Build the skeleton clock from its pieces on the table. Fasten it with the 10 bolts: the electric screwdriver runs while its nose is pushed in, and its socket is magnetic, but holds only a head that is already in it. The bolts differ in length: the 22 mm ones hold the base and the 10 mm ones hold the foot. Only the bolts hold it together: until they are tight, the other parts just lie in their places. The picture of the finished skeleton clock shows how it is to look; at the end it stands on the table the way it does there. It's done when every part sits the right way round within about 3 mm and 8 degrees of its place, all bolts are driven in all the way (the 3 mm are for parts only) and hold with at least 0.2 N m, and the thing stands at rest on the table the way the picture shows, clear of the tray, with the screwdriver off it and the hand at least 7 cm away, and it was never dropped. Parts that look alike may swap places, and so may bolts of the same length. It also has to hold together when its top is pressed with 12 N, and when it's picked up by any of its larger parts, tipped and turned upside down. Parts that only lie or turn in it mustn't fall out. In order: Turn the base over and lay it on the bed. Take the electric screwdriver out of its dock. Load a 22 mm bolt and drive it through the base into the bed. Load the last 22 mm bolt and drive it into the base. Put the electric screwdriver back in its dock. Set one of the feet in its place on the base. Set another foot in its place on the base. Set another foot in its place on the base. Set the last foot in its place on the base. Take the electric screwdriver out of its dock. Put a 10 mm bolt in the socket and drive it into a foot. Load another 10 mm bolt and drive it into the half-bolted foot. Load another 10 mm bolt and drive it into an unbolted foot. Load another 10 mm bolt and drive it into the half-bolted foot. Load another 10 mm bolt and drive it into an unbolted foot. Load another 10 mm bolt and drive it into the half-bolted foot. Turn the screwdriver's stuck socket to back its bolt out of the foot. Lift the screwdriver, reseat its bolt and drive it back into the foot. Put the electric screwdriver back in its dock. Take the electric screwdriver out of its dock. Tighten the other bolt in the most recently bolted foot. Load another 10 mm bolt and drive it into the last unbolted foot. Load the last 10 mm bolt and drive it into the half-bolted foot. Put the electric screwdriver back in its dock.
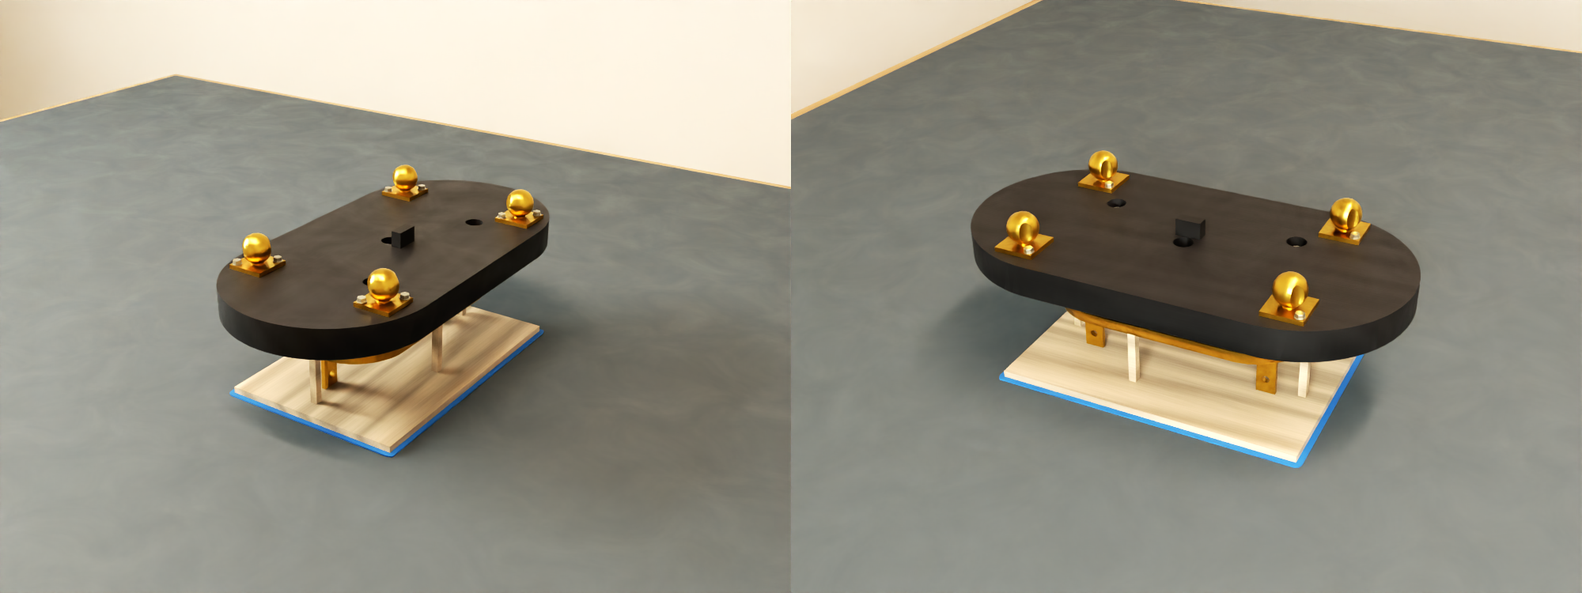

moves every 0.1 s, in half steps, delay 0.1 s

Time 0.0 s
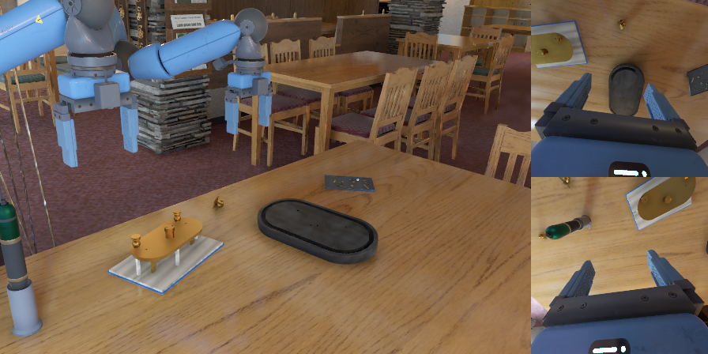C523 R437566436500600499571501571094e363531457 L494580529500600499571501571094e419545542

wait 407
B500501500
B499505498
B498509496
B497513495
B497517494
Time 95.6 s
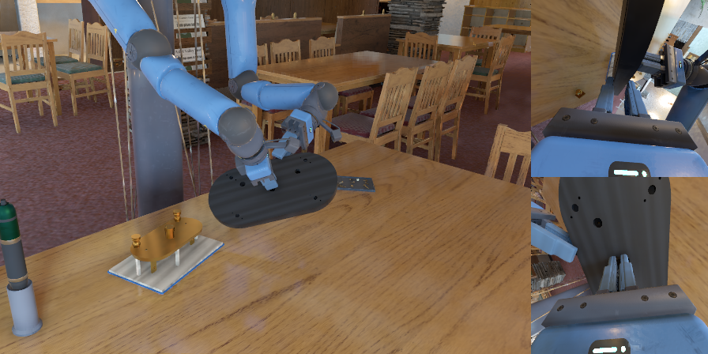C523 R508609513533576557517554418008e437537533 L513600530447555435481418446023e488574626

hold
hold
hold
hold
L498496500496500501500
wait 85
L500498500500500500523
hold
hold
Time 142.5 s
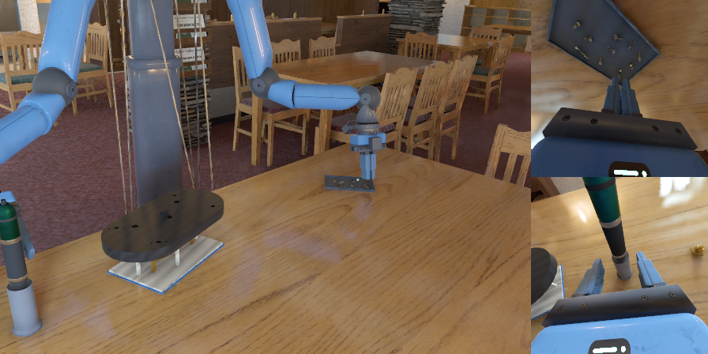C523 R396612428559547434426500433058e377562542 L583633581507598480593501538007e505571623

R524504470 L500524498
R518502475500500500486 L498516500
R517500479 L498512500
R514498486 L498508500
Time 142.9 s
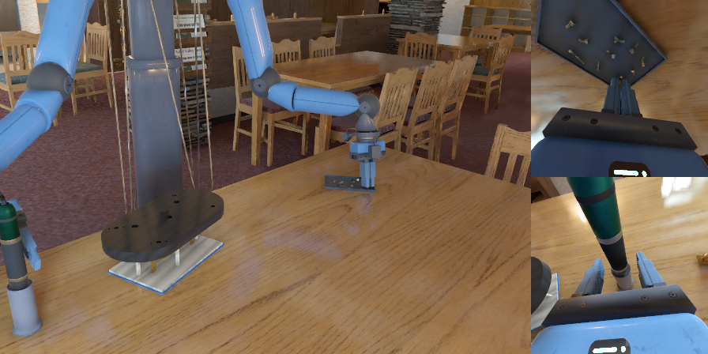C523 R401613421559547434426500433058e378558535 L583638580507598480592501539007e505571622

R507498493
hold
hold
R498500500500500500460 L500500500500500500493
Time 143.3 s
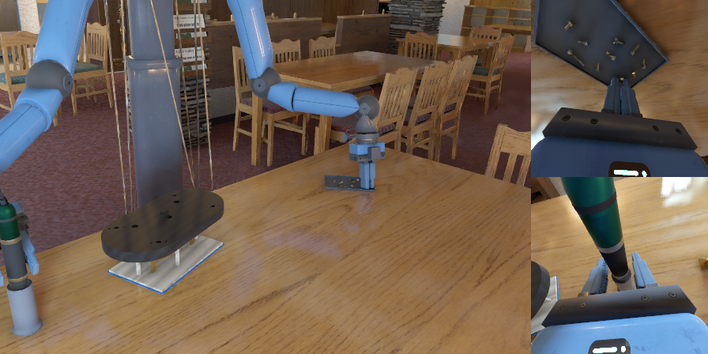C523 R403612420559547434426500433044e378556532 L583639580507598480592501539007e505571622

R498500500500500500460
R498498500500500500469
L498500500
hold
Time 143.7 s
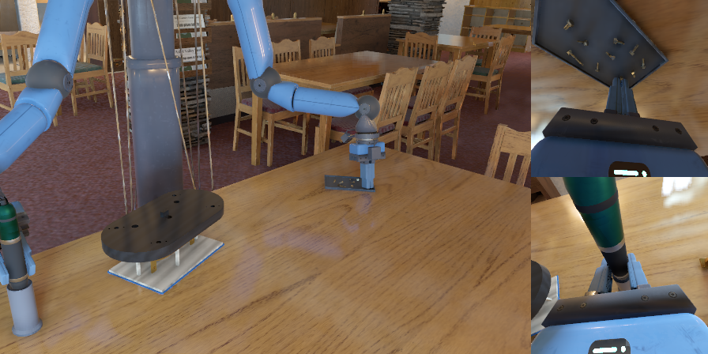C523 R403612420560547435426500433030e378556532 L583639580508598480592501539002e505571622

hold
hold
hold
hold
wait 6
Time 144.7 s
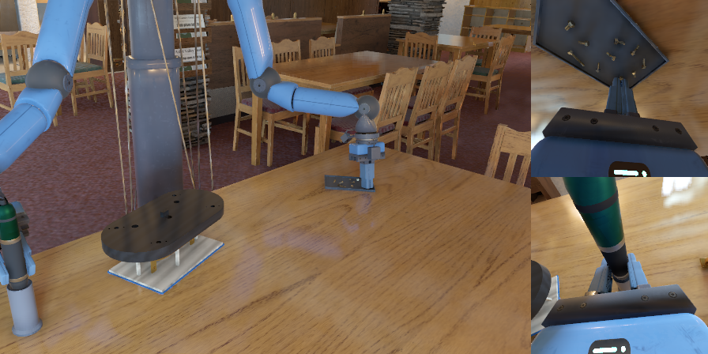C523 R403613420560547435426501433030e378556532 L583639580507598480592501539002e505571622

hold
hold
hold
hold
hold
hold
hold
hold
hold
hold
R498498498
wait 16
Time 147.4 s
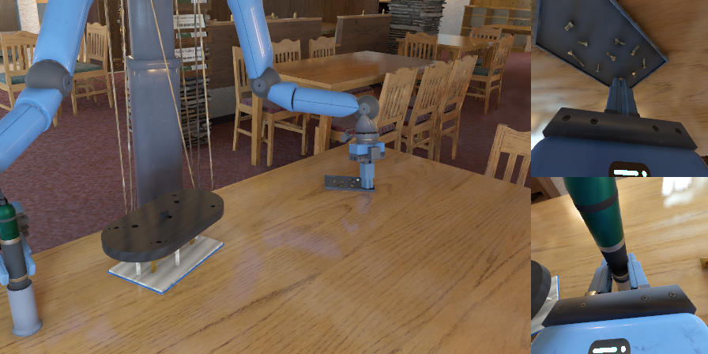C523 R403613420560547435426501433030e378556532 L583639580507598480592501539002e505571622

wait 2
L498492500
L498480502
L499476504500494500500
L497478509500488500500
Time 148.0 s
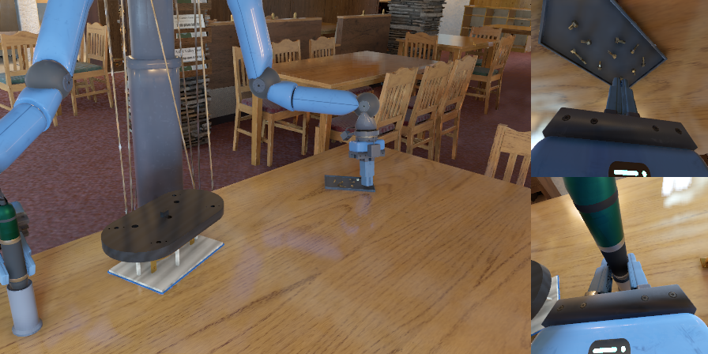C523 R403613420560547435426501433030e378556532 L583636580508598480592501539002e504571623

L496486511500478500500
L494494513500468500500
L492500513500464500500
L490500512500464500500
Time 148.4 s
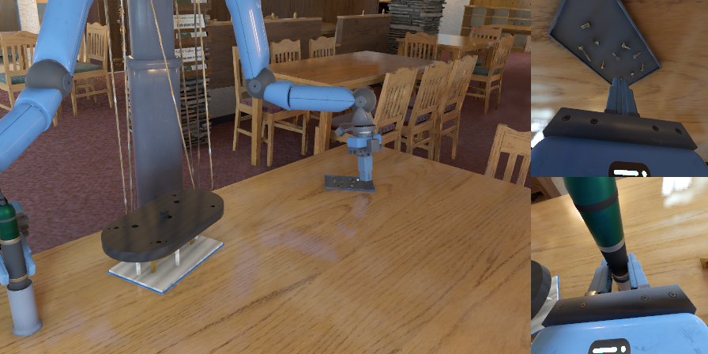C523 R403613420560547435426501433030e378556532 L582634583511598482583501556002e501572624

L490500512500466500500
L492500511500470500500
L497508507500478500500
L500516502500488500500
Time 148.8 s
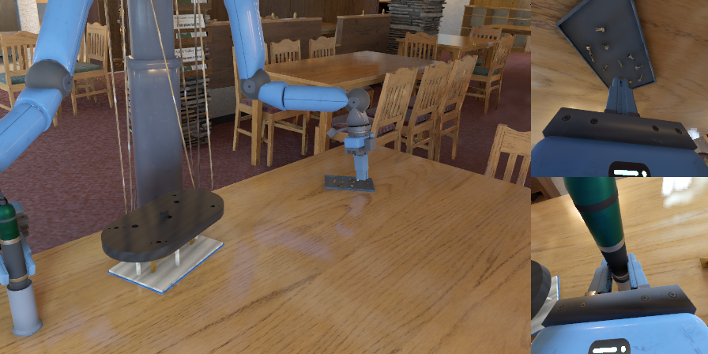C523 R403613420560547435426501433030e378556532 L580634585515598485567501575002e497573625

L502520500
L502520500500498500515
L500512500500498500508
hold
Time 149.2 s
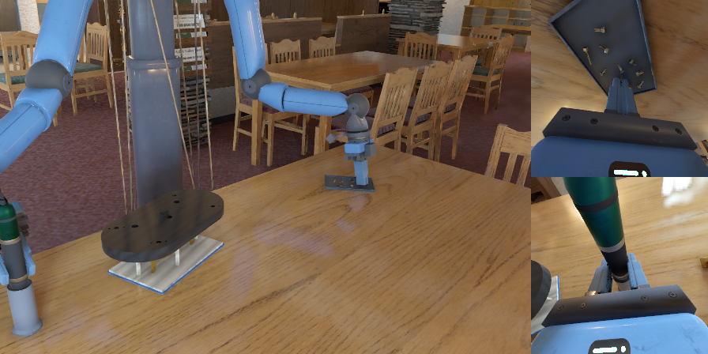C523 R403613420560547435426501433030e378556532 L580639585515598486564502577002e498573625

hold
hold
L500500500503502504500
L500500500507502507500
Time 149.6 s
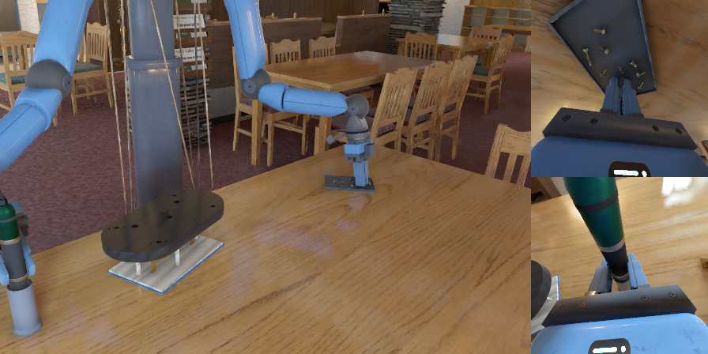C523 R403613420560547435426501433030e378556532 L580639585515598486564502577009e498573625

L500500500512500512500
L500502500515500516500
L500502500513500516500
L498502500510500513500
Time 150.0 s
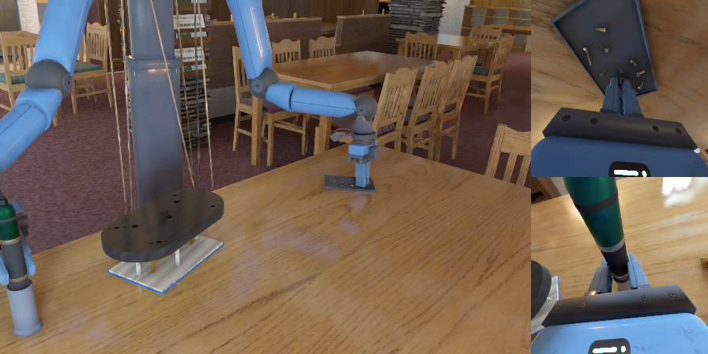C523 R403613420560547435426501433030e378556532 L580639585505600495564501577009e504571622

L498502500507500509500
L498502500
hold
L498502500500500500490
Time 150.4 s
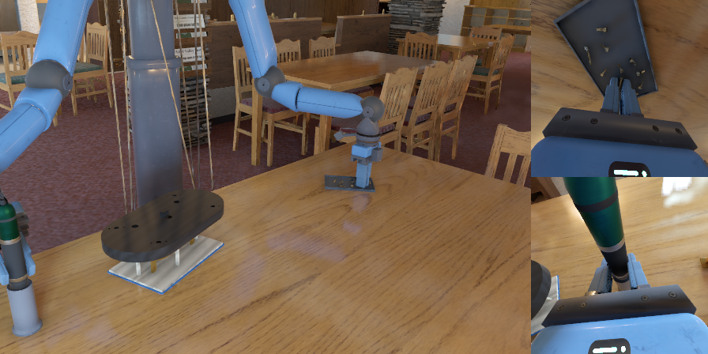C523 R403613420560547435426501433030e378556532 L580639585499600499564501577010e508570620

hold
hold
hold
hold
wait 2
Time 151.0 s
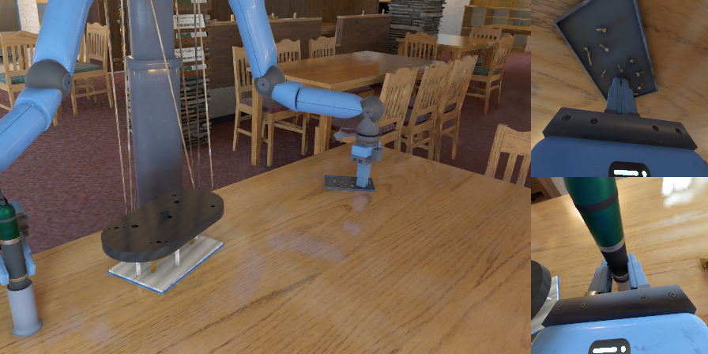C523 R403613420560547435426501433030e378556532 L580639585499600499564501577002e508570620

hold
hold
hold
hold
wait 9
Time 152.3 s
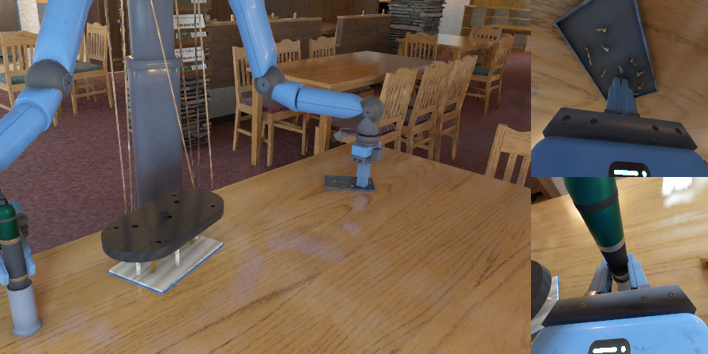C523 R403613420560547435426501433030e378556532 L580639585499600499564501577002e508570620

hold
hold
hold
hold
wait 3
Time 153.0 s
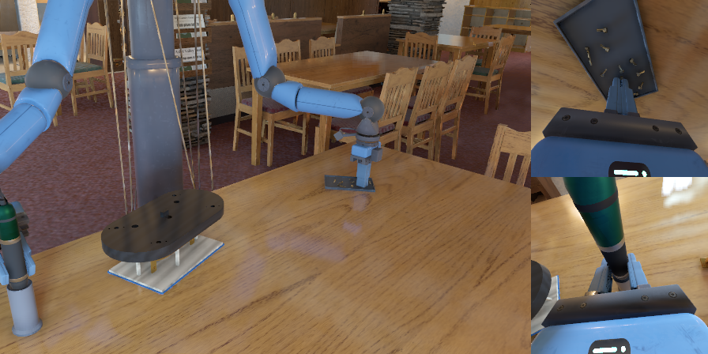C523 R403613420560547435426501433030e378556532 L580639585499600499564501577002e508570620

hold
hold
hold
hold
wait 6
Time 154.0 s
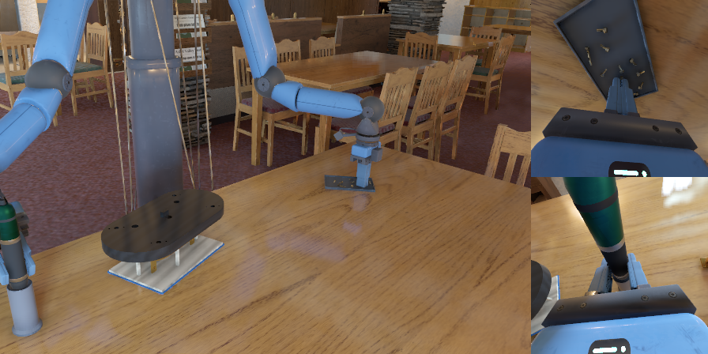C523 R403613420560547435426501433030e378556532 L580639585499600499564501577002e508570620

hold
hold
hold
hold
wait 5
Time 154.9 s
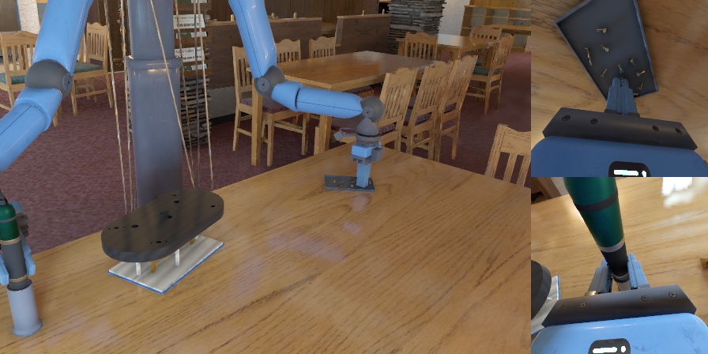C523 R403613420560547435426501433030e378556532 L580639585499600499564501577002e508570620

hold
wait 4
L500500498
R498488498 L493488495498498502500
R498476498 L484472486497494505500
